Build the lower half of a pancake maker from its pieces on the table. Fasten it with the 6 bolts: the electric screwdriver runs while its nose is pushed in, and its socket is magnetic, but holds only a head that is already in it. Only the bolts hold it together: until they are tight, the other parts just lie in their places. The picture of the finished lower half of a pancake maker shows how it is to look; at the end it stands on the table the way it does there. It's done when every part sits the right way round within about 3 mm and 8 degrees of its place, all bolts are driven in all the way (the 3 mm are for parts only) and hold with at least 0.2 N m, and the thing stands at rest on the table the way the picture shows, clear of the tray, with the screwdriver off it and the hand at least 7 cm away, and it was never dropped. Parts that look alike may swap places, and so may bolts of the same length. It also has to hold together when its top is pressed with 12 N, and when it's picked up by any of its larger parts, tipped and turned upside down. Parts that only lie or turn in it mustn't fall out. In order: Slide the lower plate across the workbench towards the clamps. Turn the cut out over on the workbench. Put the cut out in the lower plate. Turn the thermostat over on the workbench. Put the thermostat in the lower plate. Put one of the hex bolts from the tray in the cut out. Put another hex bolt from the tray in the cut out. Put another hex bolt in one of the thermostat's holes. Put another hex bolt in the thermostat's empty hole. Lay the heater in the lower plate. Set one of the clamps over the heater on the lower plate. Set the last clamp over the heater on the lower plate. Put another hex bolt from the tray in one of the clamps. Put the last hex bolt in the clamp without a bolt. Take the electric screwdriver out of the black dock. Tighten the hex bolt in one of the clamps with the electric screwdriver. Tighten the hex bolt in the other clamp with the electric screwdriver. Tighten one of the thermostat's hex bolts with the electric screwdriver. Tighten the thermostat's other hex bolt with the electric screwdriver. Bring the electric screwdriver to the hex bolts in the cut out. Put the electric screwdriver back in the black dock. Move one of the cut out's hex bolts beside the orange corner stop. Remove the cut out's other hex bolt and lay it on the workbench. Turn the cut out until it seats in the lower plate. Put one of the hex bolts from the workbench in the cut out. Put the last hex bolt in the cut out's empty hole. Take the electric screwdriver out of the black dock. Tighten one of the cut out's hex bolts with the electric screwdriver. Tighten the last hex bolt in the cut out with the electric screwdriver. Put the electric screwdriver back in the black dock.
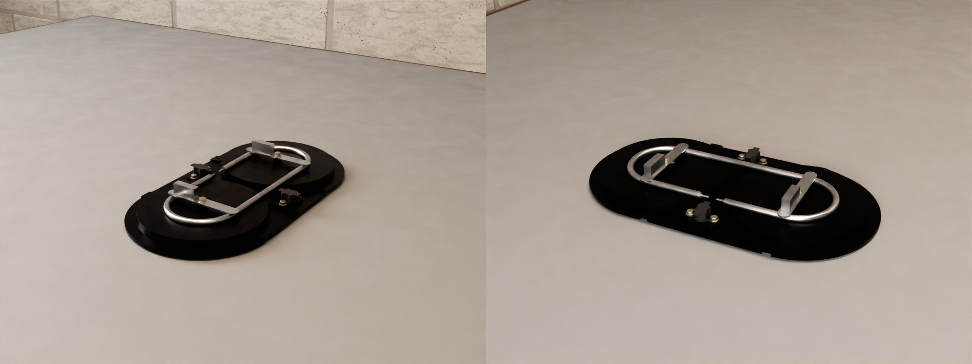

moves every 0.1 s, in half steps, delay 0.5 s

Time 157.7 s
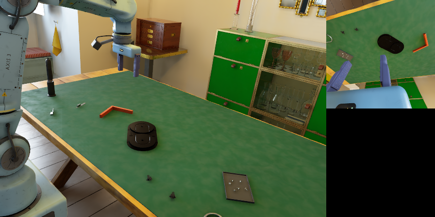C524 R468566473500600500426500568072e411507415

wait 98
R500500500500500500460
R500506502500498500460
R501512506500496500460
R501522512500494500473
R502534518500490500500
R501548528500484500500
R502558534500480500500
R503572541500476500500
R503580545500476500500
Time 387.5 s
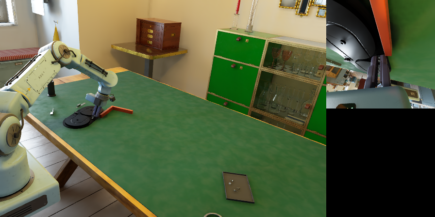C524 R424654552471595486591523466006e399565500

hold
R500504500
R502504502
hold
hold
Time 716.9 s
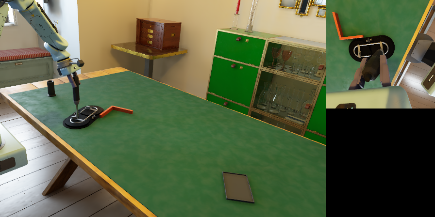C524 R406609534539592491477500403028e364505485

R504502502
R502502504
R500502504
R498502502
R498504500
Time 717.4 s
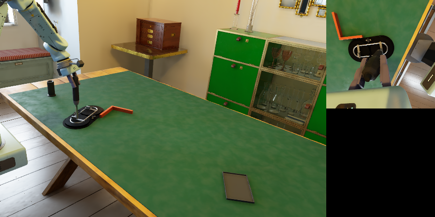C524 R406609533538592492478500403028e364504485

hold
R500504500
hold
hold
hold
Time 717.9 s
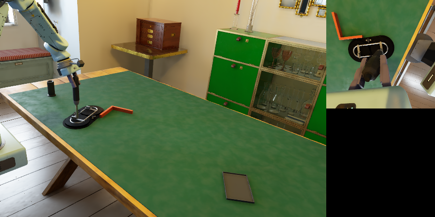C524 R406609534539592491477500403028e364505485

hold
hold
hold
hold
R500504500
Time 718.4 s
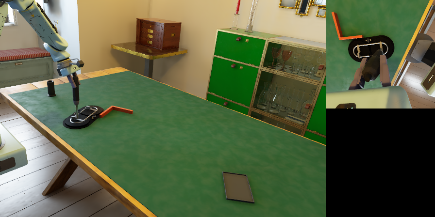C524 R406609534539592491477500403028e364505485

R500506500
hold
R500506500
R500506500
R500508500
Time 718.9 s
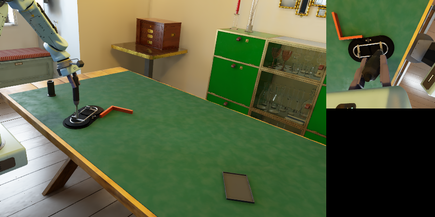C524 R406609534539592491477500403028e364505485

hold
hold
R498506502
R502508502
hold
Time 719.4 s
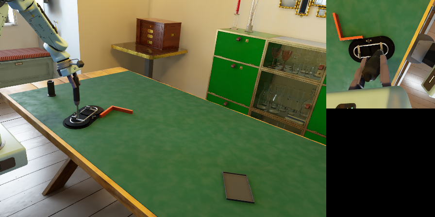C524 R406610534540591492477501403028e364505485

R500506500498500500500
hold
hold
R500508498
hold
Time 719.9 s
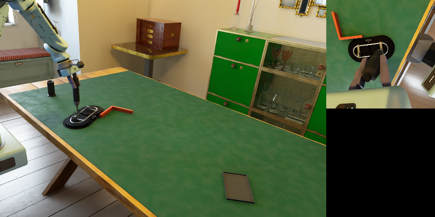C524 R406610534539592492478501403028e364505486

hold
hold
hold
hold
hold
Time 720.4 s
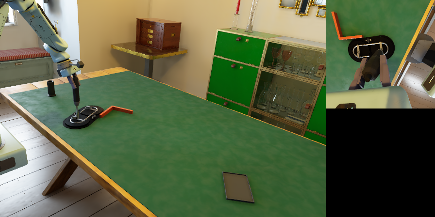C524 R406610534539592492478501402028e364505486

R502498498498500502500
R502492498496500502500
R502496496496500502500
R500502498
hold
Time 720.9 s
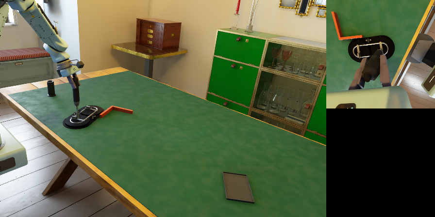C524 R406610534539592492478501403028e364505486

hold
hold
hold
hold
hold
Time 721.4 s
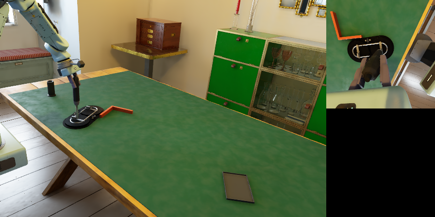C524 R406610534538592491478499402028e364505485

R502504498
R502506498
R500508498
hold
R500506500
